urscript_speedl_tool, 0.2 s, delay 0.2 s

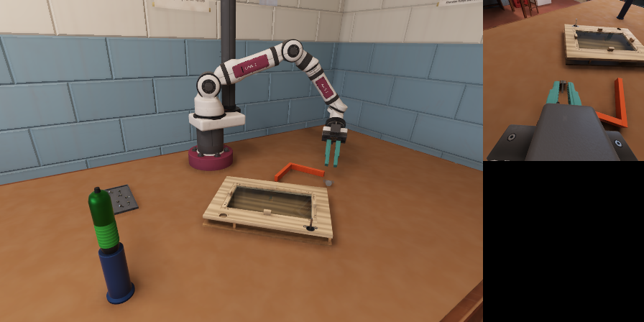R 305 361 813, -25 58 -78, -95 0 30, 16. Camera 426, 1 40 91, 100 -2 0

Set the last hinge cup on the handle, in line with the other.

speedl(in_tool([-0.015, 0.000, 0.018, 0.00, 0.00, 0.00]), a=5)
rq_move(204)
